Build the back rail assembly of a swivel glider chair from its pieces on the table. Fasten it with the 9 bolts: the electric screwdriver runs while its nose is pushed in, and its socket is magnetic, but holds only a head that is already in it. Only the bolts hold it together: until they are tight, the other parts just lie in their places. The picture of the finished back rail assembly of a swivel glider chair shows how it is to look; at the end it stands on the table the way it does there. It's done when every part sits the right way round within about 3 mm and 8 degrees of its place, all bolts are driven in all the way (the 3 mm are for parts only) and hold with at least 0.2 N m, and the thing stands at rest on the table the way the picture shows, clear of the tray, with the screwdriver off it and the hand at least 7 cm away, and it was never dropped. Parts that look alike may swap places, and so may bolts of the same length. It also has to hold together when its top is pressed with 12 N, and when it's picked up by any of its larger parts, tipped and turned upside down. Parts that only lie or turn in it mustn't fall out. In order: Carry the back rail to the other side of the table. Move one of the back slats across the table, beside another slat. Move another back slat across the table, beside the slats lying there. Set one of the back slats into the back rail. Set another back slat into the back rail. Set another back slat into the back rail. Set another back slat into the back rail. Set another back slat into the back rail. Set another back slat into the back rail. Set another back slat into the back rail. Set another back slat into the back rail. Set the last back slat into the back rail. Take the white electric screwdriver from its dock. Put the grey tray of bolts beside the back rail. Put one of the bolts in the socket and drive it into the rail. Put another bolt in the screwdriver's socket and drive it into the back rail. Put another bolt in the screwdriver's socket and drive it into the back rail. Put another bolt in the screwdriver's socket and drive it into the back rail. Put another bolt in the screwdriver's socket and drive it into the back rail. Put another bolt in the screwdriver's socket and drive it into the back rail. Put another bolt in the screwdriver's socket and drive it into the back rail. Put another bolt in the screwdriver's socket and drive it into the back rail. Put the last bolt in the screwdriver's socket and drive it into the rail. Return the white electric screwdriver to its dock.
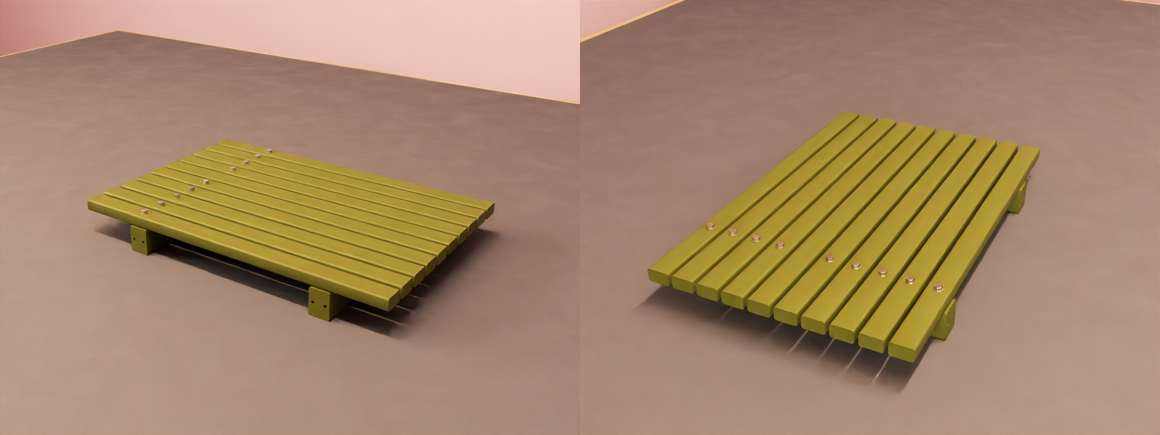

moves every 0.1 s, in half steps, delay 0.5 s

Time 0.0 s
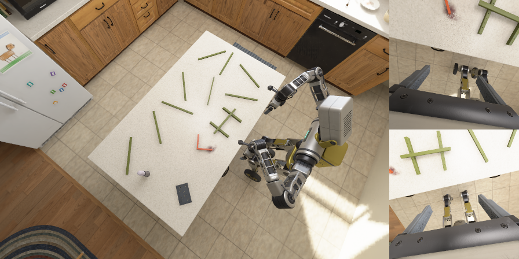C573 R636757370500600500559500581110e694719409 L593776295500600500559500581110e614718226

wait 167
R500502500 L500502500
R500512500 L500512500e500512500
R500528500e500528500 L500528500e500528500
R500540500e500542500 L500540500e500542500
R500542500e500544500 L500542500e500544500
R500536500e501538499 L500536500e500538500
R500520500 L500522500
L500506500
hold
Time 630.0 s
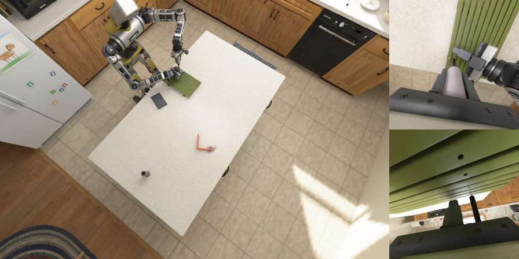C573 R482833496559558557431500572000e381812445 L472803500500600500441500420034e477753572

L500510500
hold
hold
hold
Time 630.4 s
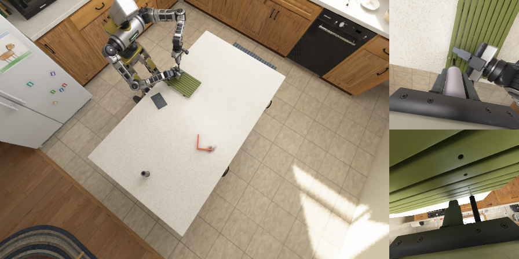C573 R482833496559558557431500572000e381812445 L472803500500600500441500420034e477753572

hold
hold
hold
hold
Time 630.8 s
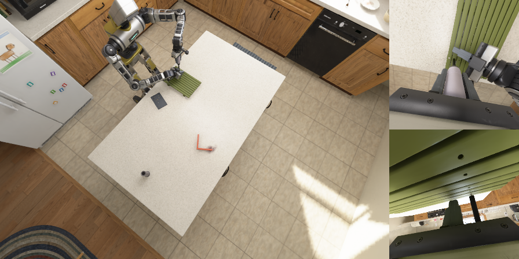C573 R482833496559558557431500572000e381812445 L472803500500600500441500420034e477754572

hold
hold
hold
L500510500
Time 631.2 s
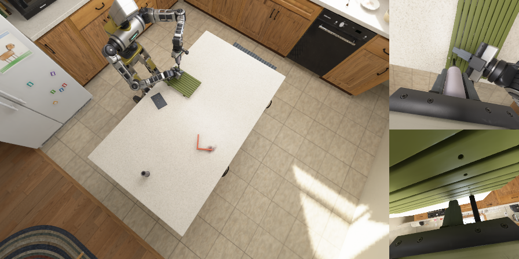C573 R482833496559558557431500572000e381812445 L472803500500600500441500420034e477754572

hold
hold
hold
hold
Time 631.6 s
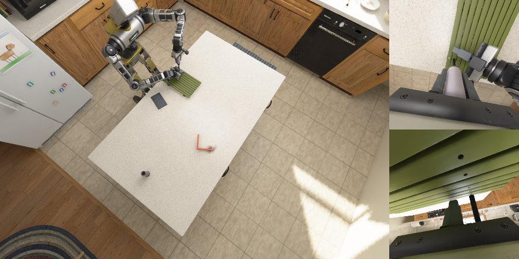C573 R482833496559558557431500572000e381812445 L472803500500600500441500420034e477754572

hold
hold
hold
hold
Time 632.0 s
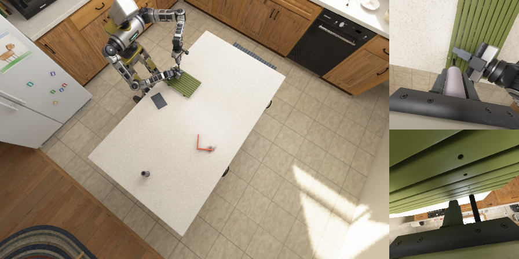C573 R482833496559558557431500572000e381812445 L472803500500600500441500420034e477754572

L497508500
hold
L500508500
L500508500
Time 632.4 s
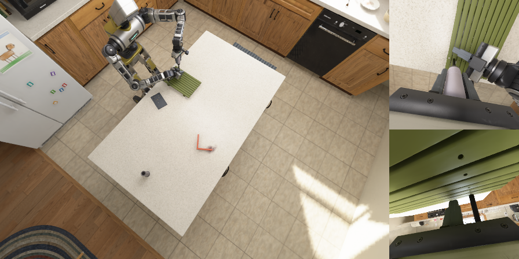C573 R482833496559558557431500572000e381812445 L472803500500600500441500420034e477754572

hold
L500510500
hold
hold
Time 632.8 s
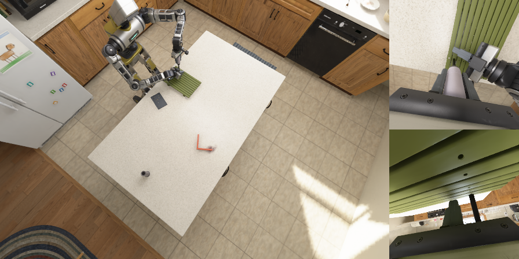C573 R482833496559558557431500572000e381812445 L472803500500600500441500420034e477754572

hold
hold
hold
hold
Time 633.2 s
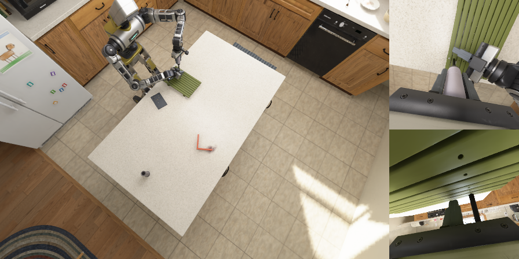C573 R482833496559558557431500572000e381812445 L472804500500600500441500420034e477754572

hold
hold
hold
hold
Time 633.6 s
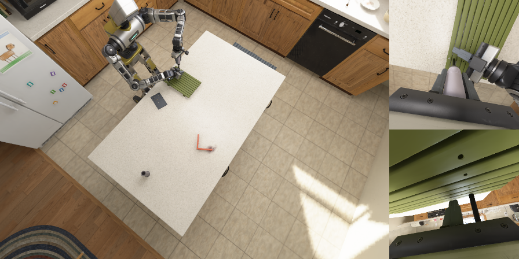C573 R482833496559558557431500572000e381812445 L472804500500600500441500420034e477754572

L500508500
hold
hold
hold
